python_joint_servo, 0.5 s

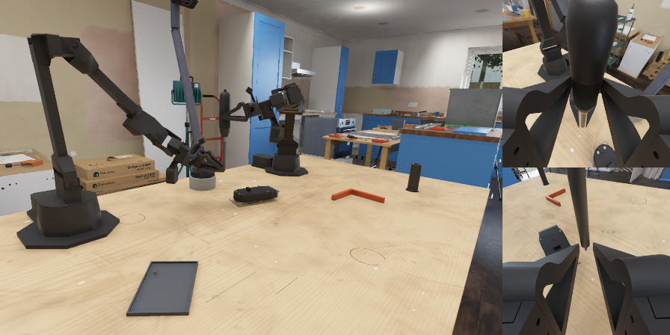R joints 86 -5 140 -102 40 -49, 214 -107 128, 67 59 -45, 65 -76 -3, 16. L joints 55 43 38 70 88 101, 224 -100 283, -72 -60 -34, -64 77 1, 32. Camera 836 -689 337, -64 74 -23, 75 66 4
right.servo_j([1.502, -0.092, 2.450, -1.776, 0.699, -0.852])
right.gripper.move(0.016)
left.servo_j([0.964, 0.755, 0.661, 1.216, 1.544, 1.756])
left.gripper.move(0.032)

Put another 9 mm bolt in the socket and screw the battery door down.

right.servo_j([1.551, -0.123, 2.483, -1.736, 0.733, -0.859])
left.servo_j([0.964, 0.758, 0.633, 1.216, 1.548, 1.781])
left.gripper.move(0.021)
